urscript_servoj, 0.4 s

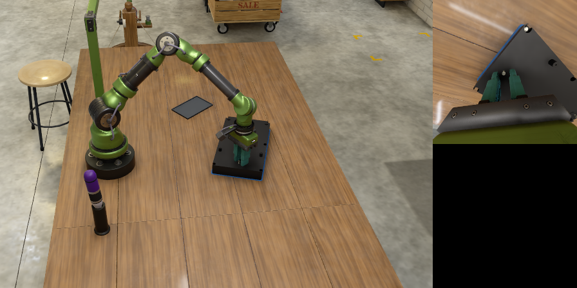R joints -19 43 -42 95 16 65 -86, 448 -86 813, 0 0 -100, -54 84 0, 23. Camera 143 -1389 1902, 13 78 -61, 99 -14 3
servoj([-0.3354, 0.7531, -0.7406, 1.6583, 0.2850, 1.1367, -1.4941])
rq_move(192)

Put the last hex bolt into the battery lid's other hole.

servoj([-0.3337, 0.7551, -0.7377, 1.6621, 0.2895, 1.1294, -1.4942])
rq_move(206)
